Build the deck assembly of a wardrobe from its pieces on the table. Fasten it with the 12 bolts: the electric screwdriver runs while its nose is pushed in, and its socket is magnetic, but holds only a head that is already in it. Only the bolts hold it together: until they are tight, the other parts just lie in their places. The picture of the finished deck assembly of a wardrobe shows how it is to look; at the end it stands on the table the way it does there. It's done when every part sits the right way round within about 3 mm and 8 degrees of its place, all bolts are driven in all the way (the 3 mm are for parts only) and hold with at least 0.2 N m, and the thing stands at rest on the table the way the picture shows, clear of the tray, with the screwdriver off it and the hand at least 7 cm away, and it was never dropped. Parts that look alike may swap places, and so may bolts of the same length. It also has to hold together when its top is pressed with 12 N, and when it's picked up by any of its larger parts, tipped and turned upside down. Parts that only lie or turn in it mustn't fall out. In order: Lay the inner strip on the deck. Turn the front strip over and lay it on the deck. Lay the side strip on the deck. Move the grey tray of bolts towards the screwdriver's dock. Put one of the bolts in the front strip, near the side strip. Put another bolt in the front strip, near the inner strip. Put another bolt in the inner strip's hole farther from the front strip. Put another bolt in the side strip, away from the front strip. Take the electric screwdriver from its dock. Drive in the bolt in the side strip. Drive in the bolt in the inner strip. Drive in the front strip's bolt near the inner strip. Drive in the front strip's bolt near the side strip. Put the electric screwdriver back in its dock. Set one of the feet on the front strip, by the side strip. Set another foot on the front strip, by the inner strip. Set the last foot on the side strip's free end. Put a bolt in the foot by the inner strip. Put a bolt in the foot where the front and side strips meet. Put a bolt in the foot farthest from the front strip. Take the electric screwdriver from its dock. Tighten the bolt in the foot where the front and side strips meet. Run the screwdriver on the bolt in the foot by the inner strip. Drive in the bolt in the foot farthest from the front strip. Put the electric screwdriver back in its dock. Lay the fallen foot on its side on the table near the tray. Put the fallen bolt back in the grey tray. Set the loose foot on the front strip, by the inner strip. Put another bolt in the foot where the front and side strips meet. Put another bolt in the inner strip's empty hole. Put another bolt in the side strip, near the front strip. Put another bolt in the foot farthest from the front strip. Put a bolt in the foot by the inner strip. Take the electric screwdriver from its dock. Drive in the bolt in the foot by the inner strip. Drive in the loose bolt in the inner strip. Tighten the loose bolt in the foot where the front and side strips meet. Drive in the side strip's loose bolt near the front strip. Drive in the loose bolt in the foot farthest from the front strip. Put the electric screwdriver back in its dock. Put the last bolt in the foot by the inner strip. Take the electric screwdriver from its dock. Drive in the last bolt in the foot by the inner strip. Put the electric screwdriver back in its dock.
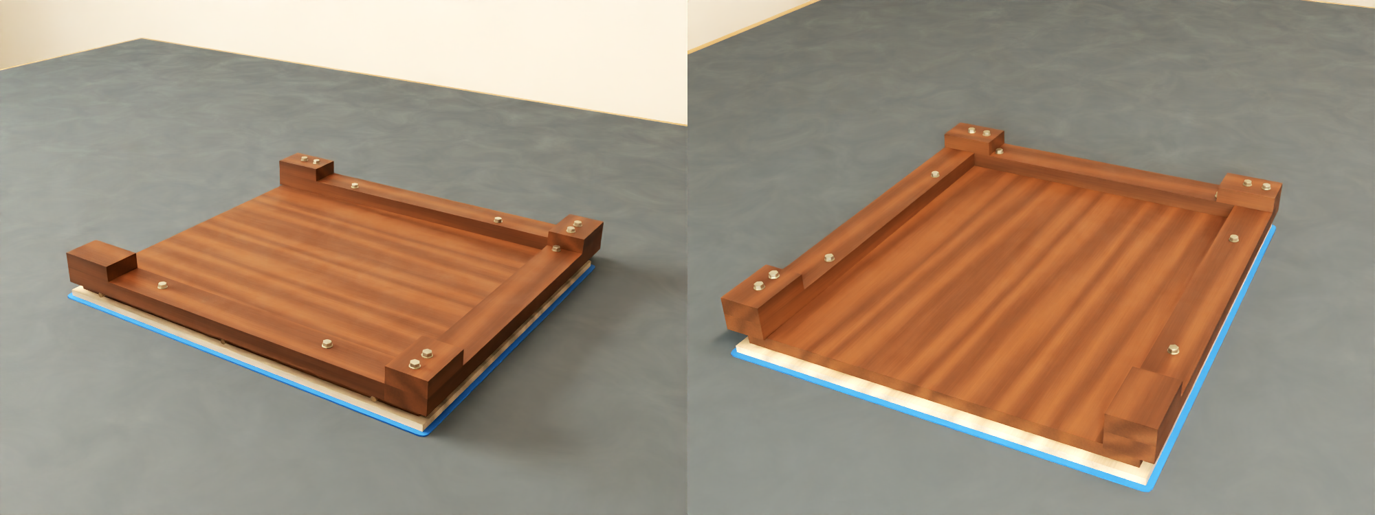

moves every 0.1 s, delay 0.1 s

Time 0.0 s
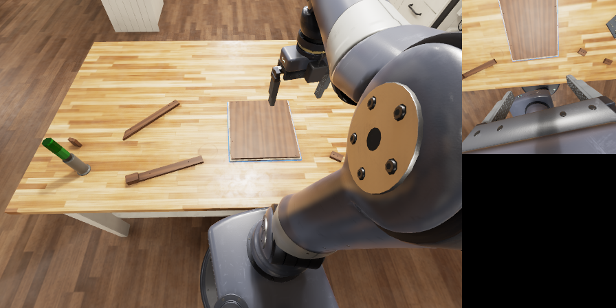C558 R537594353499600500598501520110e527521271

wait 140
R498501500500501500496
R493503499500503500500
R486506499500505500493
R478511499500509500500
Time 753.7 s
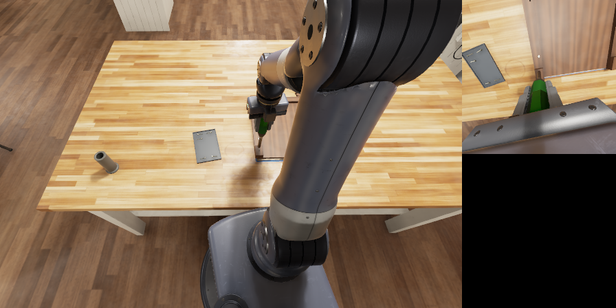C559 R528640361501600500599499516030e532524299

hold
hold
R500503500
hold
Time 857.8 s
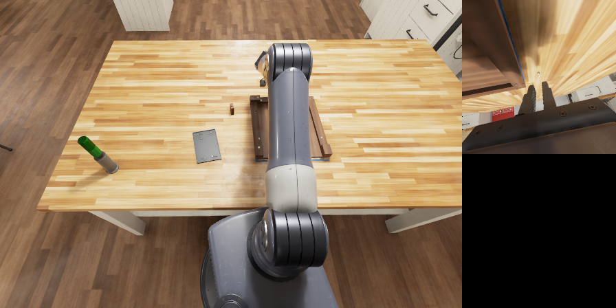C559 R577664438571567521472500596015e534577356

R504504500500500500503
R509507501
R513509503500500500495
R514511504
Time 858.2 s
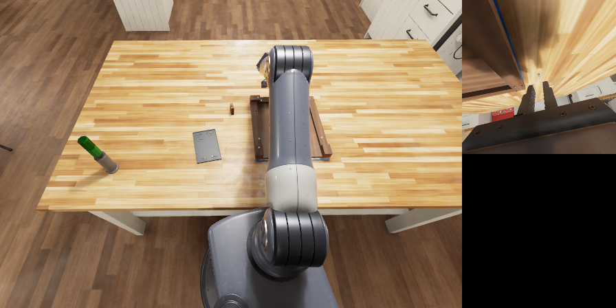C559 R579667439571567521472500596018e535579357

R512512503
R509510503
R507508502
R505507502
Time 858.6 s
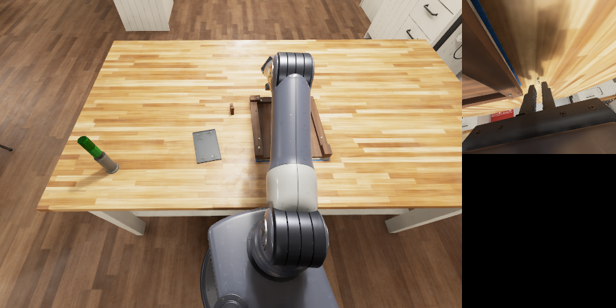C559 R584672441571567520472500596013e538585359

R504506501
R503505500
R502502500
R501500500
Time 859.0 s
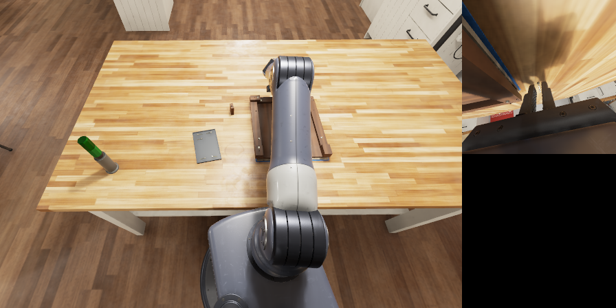C559 R586675441571567520472500596013e539587359

hold
hold
R500500499500500500487
hold
hold
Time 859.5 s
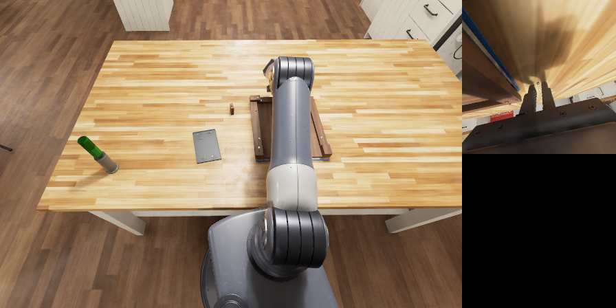C559 R586675441571567521472500596010e539588359

hold
hold
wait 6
R500498499
R500496499
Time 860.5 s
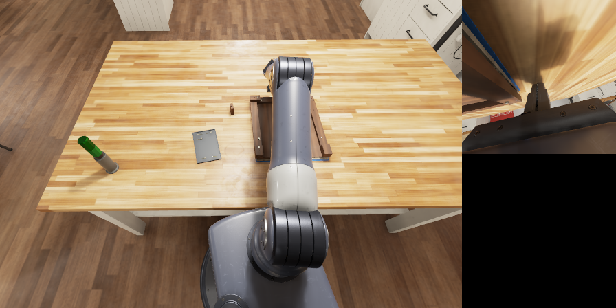C559 R586675441571567521472500596002e539588360

R500492499
R500487499
R500483499
R501481499
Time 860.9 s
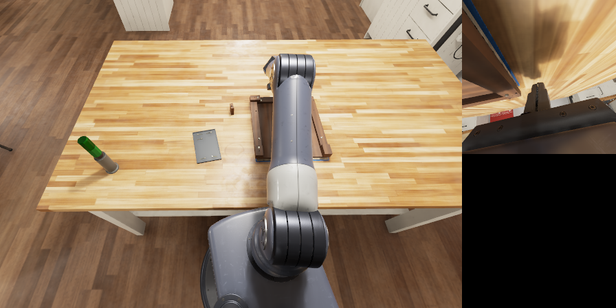C559 R586671441571567521472500596002e539585359

R502481499
R501487499
R500492499
hold
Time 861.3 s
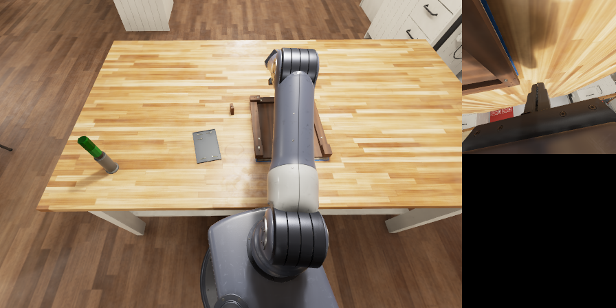C559 R586665441571567521472500596002e539581357

R500498499
hold
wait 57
R496498497500500501500
R491497494498499503500
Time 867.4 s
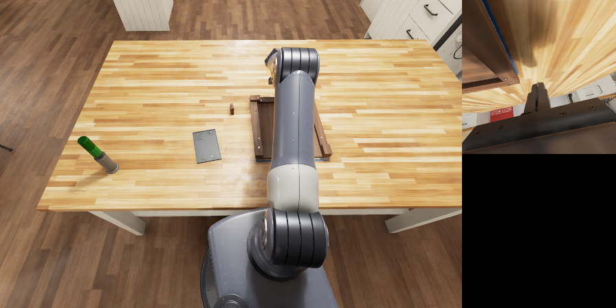C559 R586664441571567520472500596002e539580357

R483494488496499506500
R475492482493499509500
R468490476491498512500
R462488470489498514500
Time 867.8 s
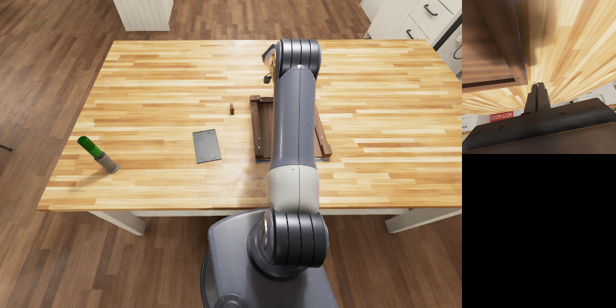C559 R575661434561578515469505595002e536570353

R459489469488498516500
R457491470488498517500
R456495469489498517500
R454498466489498517500
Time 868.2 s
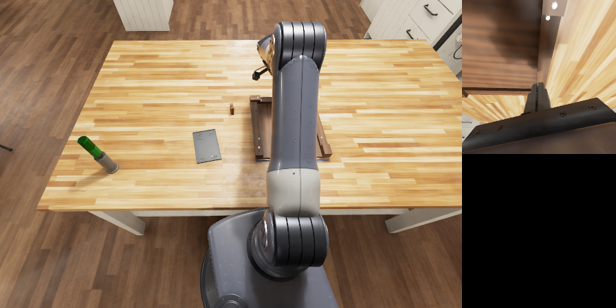C559 R556658421540591503464513592002e533559347

R455499465489498517500
R456498466490498518500
R455499466490498518500
R453501466491498518500
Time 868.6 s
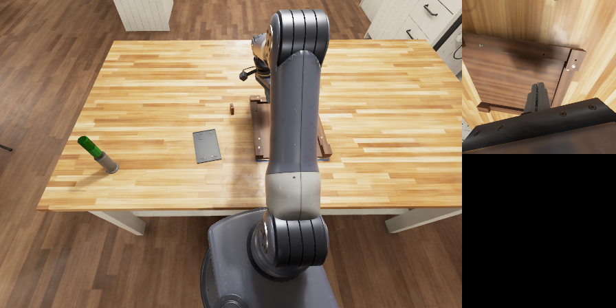C559 R539657408519598491458516589002e531554343

R452502467491498518500
R452500468492499518500
R453500468493499518500
R454501467493499518500
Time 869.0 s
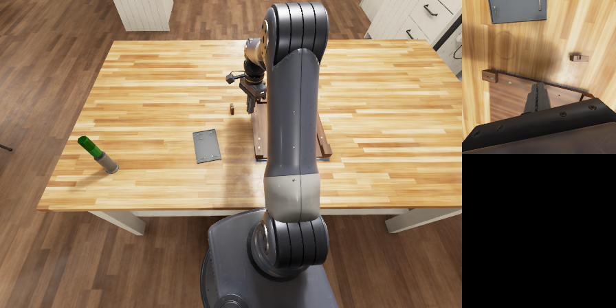C559 R516658392491597478450514586002e527549338

R456503467494500518500
R458505468495501517500
R459509470496501517500
R458514471496501516500
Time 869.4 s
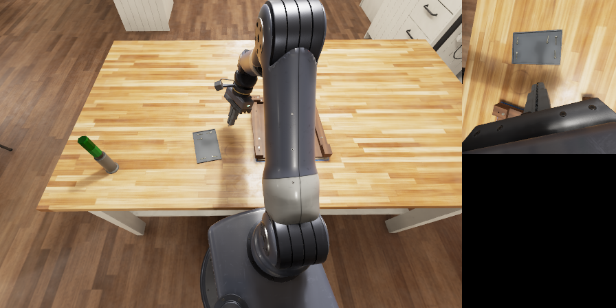C559 R499660380470591472448509585002e525547336

R461517473496502515500
R462519474497502514500
R471519479498502511500
R480518485499501508500
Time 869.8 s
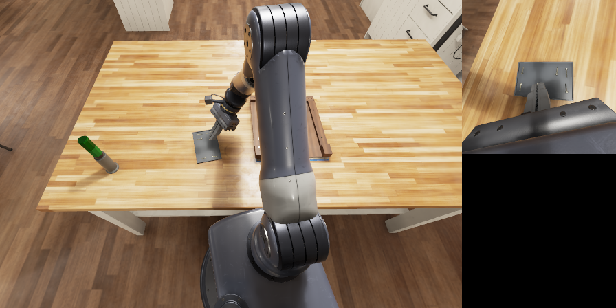C559 R482667369451581468449503586002e521550338

R488516491500501505500
R494513495500501503500
R498509498
R500505499
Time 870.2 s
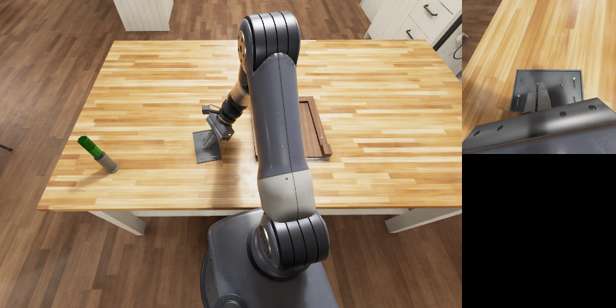C559 R478674365445577469450500587002e519556342

R501502499
hold
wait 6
R500500500
hold
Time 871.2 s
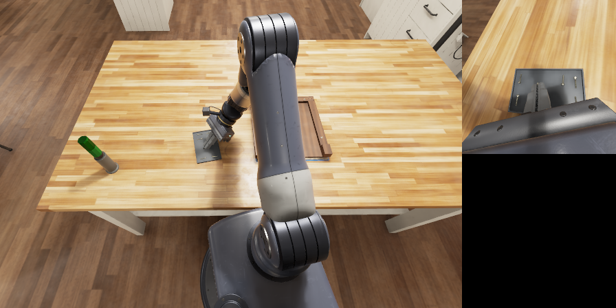C559 R478675365445578469450500587002e518556343

R500500500
R500500500
R500501500
hold
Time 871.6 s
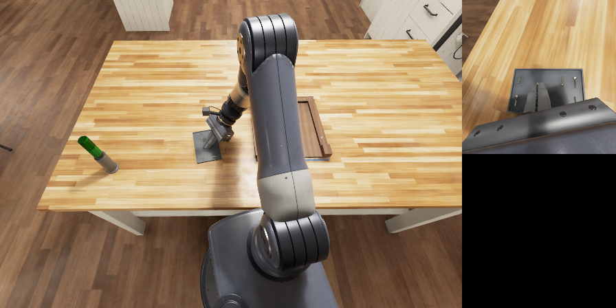C559 R477675366445578469450500587002e518556343

hold
R501499499
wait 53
R500500499500500500514
R500500499500499500511
hold
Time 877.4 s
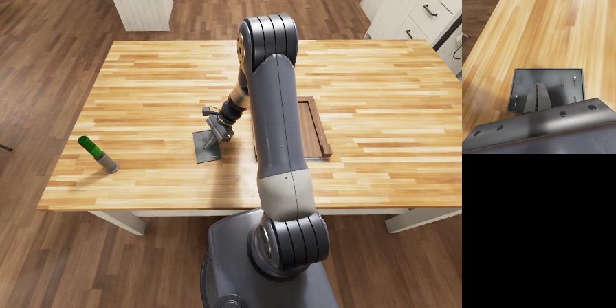C559 R477675366445578469450500587004e518556343

R501499499500500500500
hold
hold
R500499500
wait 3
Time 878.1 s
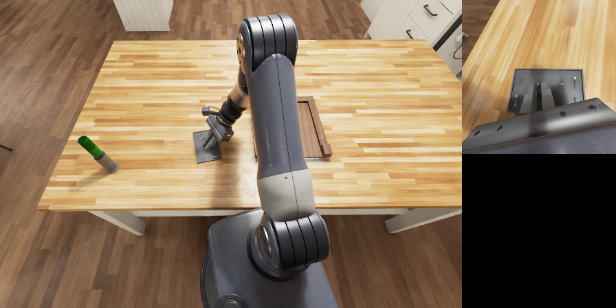C559 R477675366445578468450500586013e518556343

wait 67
R501498499
R501495500500500500505
R501490500
R501485500500500500506
R503480504500501500500
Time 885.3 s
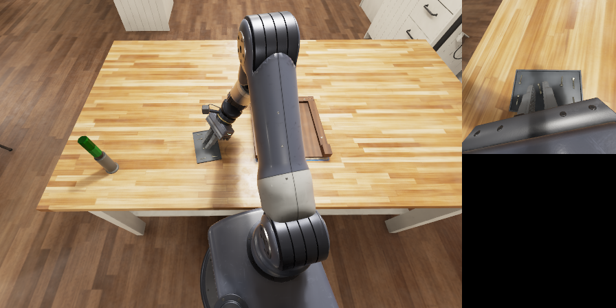C559 R478672366446578468450500586022e519555342

R507476509500502500508
R514475518500503500500
R519476526501505500509
R523480534501507499500
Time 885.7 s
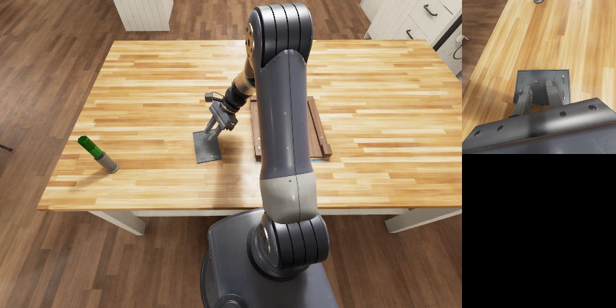C559 R483661374444578472454499589039e524549338

R524487539500507499508
R526494543500507499500
R527498545501508498508
R528500544501509498500
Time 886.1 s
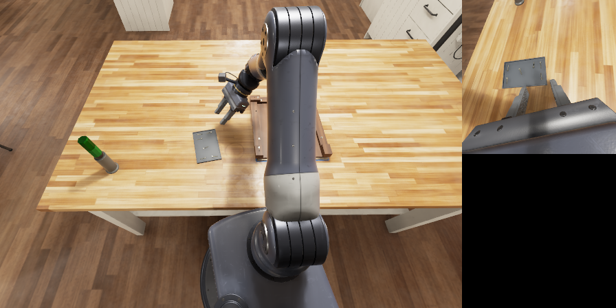C559 R492658390443579477463500593051e528552341

R526502541501508498500
R525503538501508498500
R522504533501507498500
R517504525501505498500
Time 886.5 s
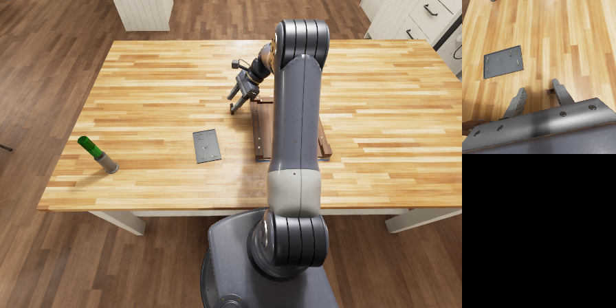C559 R503659407443581485474500597055e535560347

R512503517501504499500
R507501508
R503500502
hold
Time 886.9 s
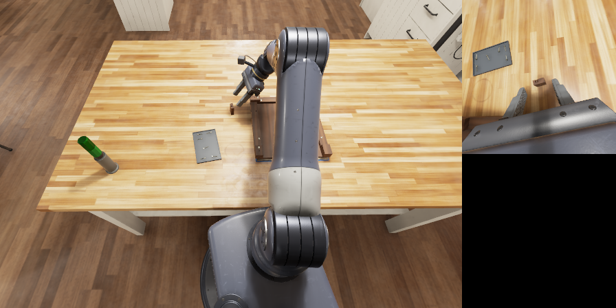C559 R508660414444582488479500598055e537565350

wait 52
R500499499500500500489
R499501499
R497504499
R494508498
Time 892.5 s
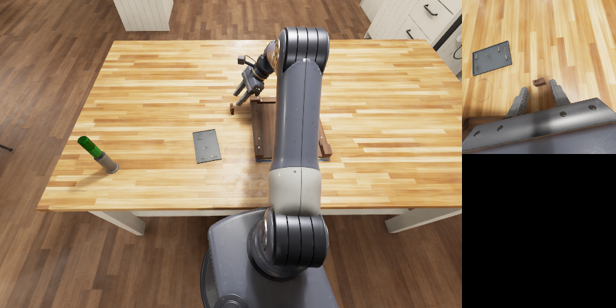C559 R508660414444582488479500598044e537566350

R492512497500500499500
R493515496
R496516497
R499516498
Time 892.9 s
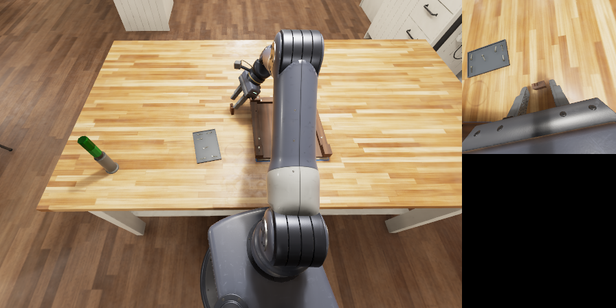C559 R505665413444582487479500598044e536568352

R500515499
R500512499
R500509500
R500504500
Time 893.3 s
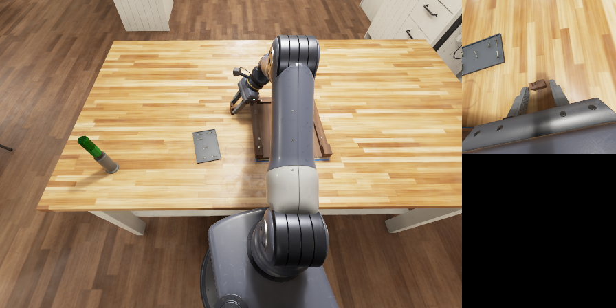C559 R504672413444582487479500598044e535571354

hold
R501499499500500500474
hold
hold
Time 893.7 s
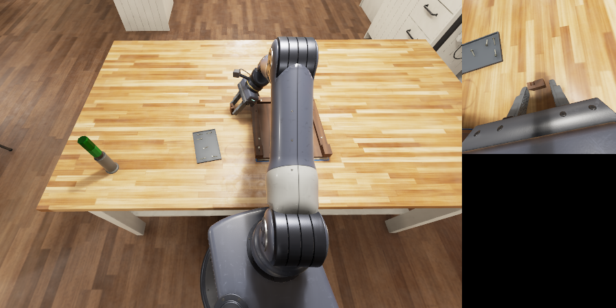C559 R504673413444582487479500598037e535572354

hold
hold
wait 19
R500496499
R500492500
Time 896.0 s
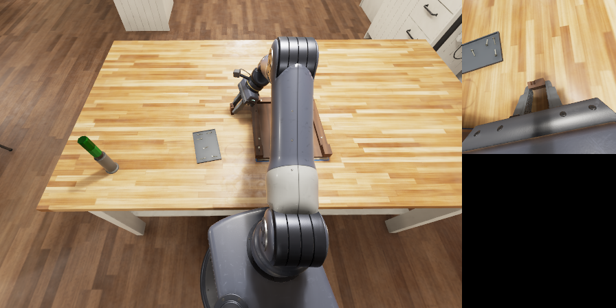C559 R504673413444582487479500598028e535572354

R503486500500500498500
R508480501499500496500
R519474502498500491500
R530473503497500486500
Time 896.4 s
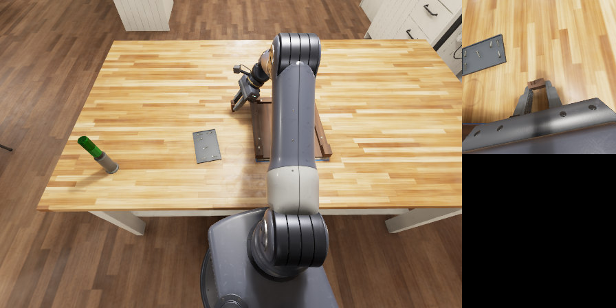C559 R507667413448585487479503598028e536567351

R541474504496500480500
R549480504495500475500
R554487506496500471500
R556494508498501470500
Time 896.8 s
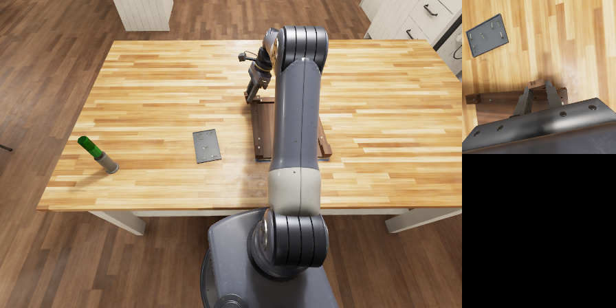C559 R526657416477596481482515597028e536565350

R558498509500501468500
R560500510502501467500
R558502510503501468500
R557503510505500468500
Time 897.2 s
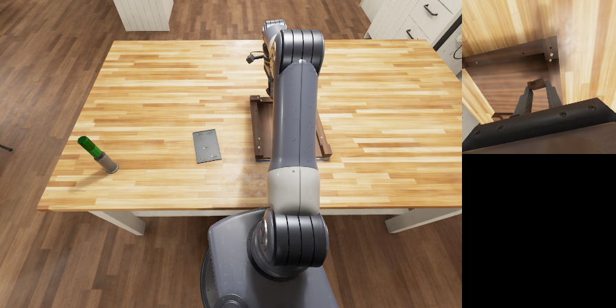C559 R551656420522596482492520598028e536569352

R557503511507499468500
R557503510509498468500
R553504509510498471500
R547505509510497474500
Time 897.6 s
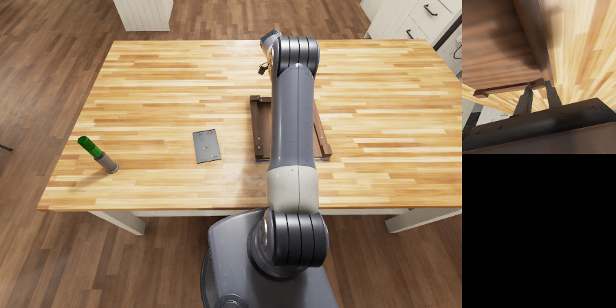C559 R573657424559580490499513599028e536572354

R537508508508497480500
R525512505506497486500
R515514502504498491500
R505515499
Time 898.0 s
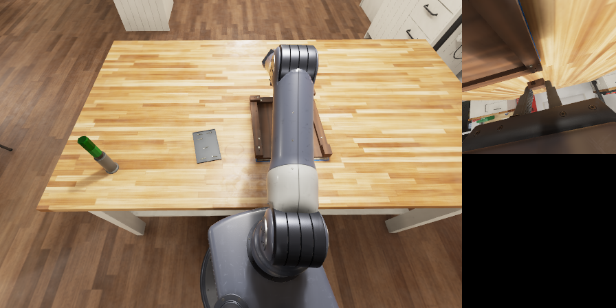C559 R589661428580559501498501600028e538579357

R501512498
R500508498
R500504499
hold
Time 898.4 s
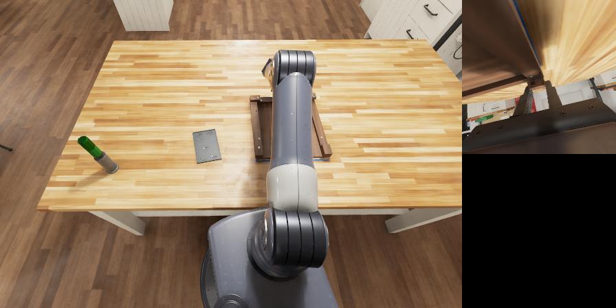C559 R591666428582557502497500600028e538583358

hold
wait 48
R500501499
R500502499
R500503500
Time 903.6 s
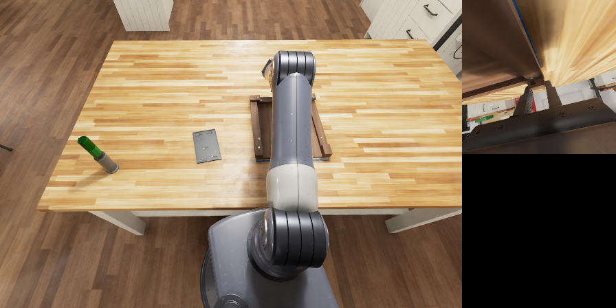C559 R591667428582557502497500600028e538583358

R500504500
R500504499
R501503499
R501503499
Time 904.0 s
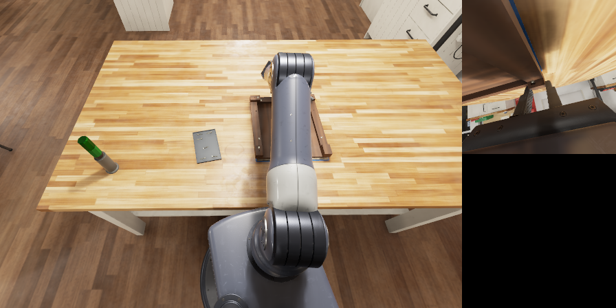C559 R590668428582557502497500600028e538584359

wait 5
R501502500501500501515
R501501500500500500511
R501500500
hold
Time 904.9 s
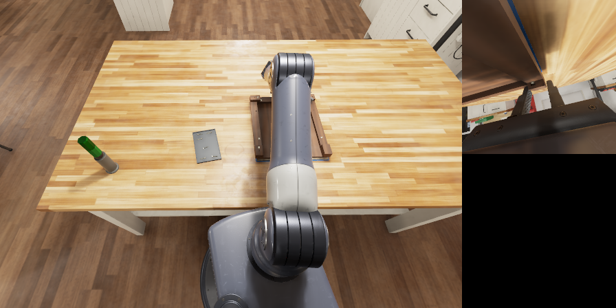C559 R591669428582557502497501600039e538585359

R500497499
R500495498
R499493498500500500515
R497489499
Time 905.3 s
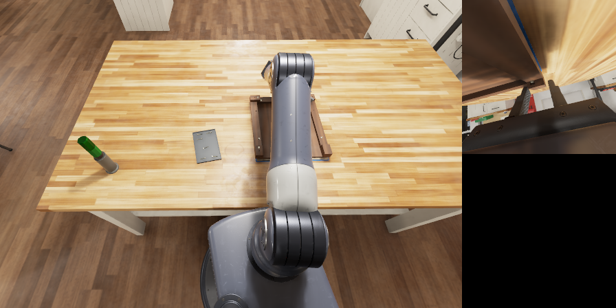C559 R590668428582557502497500600039e538583358

R494487499500500500525
R491485499
R489485499500500500508
R489488498
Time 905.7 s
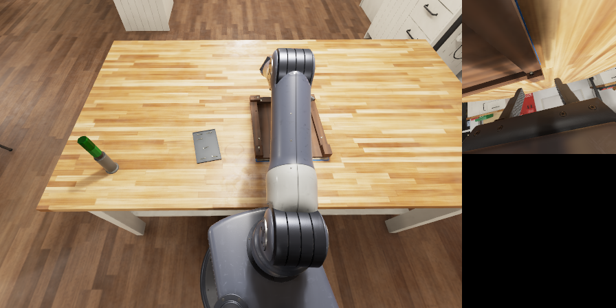C559 R588663428582557502497500600067e537580357

R491491498
R493493499
R496496499
hold
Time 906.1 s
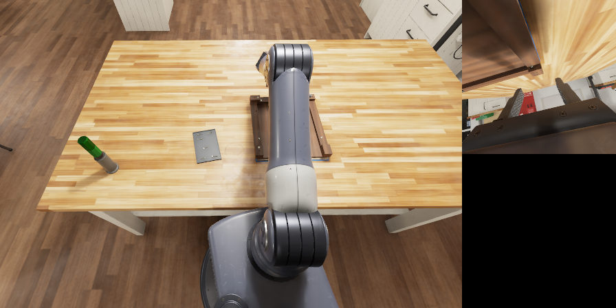C559 R584659427582557502497500600068e534577356

hold
hold
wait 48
R499499499500501500495
R496500498502503502500
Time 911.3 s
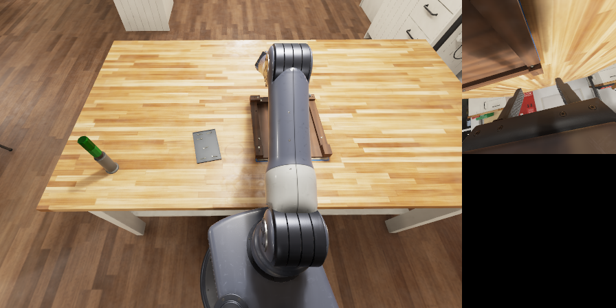C559 R583658427582557502497501600068e534577356

R493500496503505504489
R485500491506511508500
R476501487509517512484
R468502484511523515500
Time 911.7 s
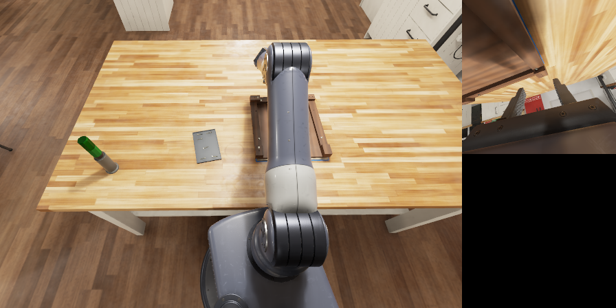C559 R578659425577564496510494599054e533576356

R465503482511528516495
R462502480510531517500
R461500480509532516494
R461500479508534515500
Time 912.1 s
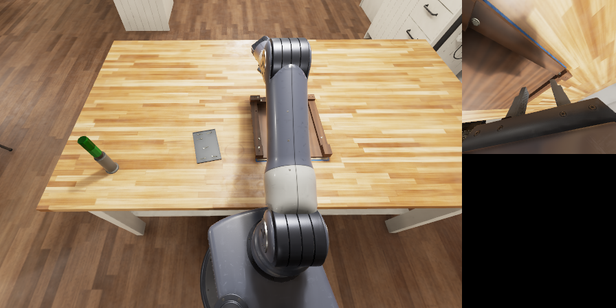C559 R562660417554581480552486584042e532573354

R461502480506535514495
R461501480504535513500
R461500480502536513495
R461499480500537512500
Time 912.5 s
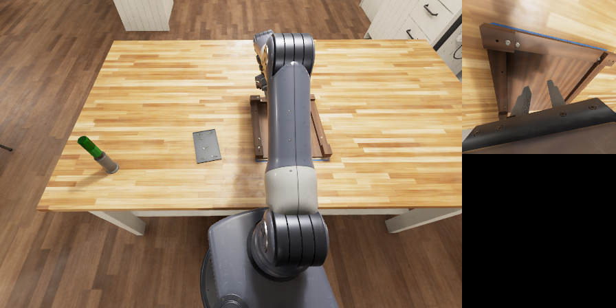C559 R543660408518592465592497540031e533569352

R462499481498536511495
R462499482496536510500
R460498482495536509495
R459498482493536509500
